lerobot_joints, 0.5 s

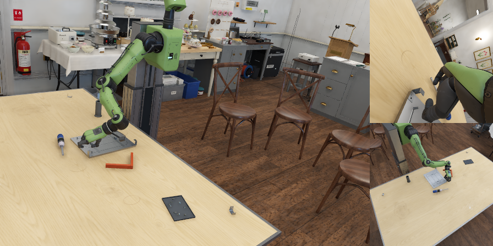R joints -4 48 75 -98 77, 255 -622 811, -50 -11 -86, -6 -99 16, 24, tips 17 20 106, 16 74 108, 6 44 74, -10 40 66. Torso joints 744. Base. Camera 1563 -1352 1657, -62 67 -40, 68 72 15
{"j1.pos": -3.8, "j2.pos": 47.5, "j3.pos": 74.8, "j4.pos": -98.1, "j5.pos": 77.1, "grip.pos": 25, "thumb_x.pos": 16.8, "thumb_y.pos": 19.6, "thumb_z.pos": 106.0, "index_x.pos": 16.3, "index_y.pos": 74.1, "index_z.pos": 107.6, "middle_x.pos": 6.4, "middle_y.pos": 43.9, "middle_z.pos": 74.1, "ring_x.pos": -9.9, "ring_y.pos": 40.0, "ring_z.pos": 65.7, "t1.pos": 744.2, "forward.pos": 0.0, "left.pos": 0.0, "turn_left.pos": 0.0}

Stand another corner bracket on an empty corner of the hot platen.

{"j1.pos": -4.7, "j2.pos": 49.0, "j3.pos": 78.3, "j4.pos": -101.9, "j5.pos": 77.0, "grip.pos": 26, "thumb_x.pos": 16.7, "thumb_y.pos": 19.5, "thumb_z.pos": 106.0, "index_x.pos": 16.1, "index_y.pos": 74.2, "index_z.pos": 107.5, "middle_x.pos": 6.3, "middle_y.pos": 43.5, "middle_z.pos": 74.6, "ring_x.pos": -9.9, "ring_y.pos": 40.0, "ring_z.pos": 65.8, "t1.pos": 744.2, "forward.pos": 0.0, "left.pos": 0.0, "turn_left.pos": 0.0}
